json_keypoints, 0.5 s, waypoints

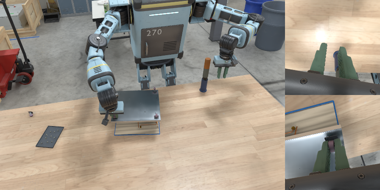R 529 -359 141, -42 9 -90, -20 -98 0, 10. L 399 272 193, 0 0 -100, -19 -98 0, 22. Base. Camera 1379 -349 927, -77 12 -62, 19 98 -4
{"right": {"points": [579.7, -369.8, 249.3, 532.4, -344.8, 140.9, 526.5, -374.2, 140.8]}, "left": {"points": [399.5, 271.5, 312.6, 395.5, 250.9, 192.6, 403.5, 292.1, 192.6]}, "base": [0.0, 0.0, 0.000]}

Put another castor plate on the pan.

{"right": {"points": [578.4, -369.8, 244.5, 530.1, -349.7, 136.1, 526.2, -369.3, 136.0]}, "left": {"points": [399.5, 270.4, 312.5, 395.5, 250.4, 192.4, 403.5, 291.6, 192.6]}, "base": [0.0, 0.2, 0.000]}
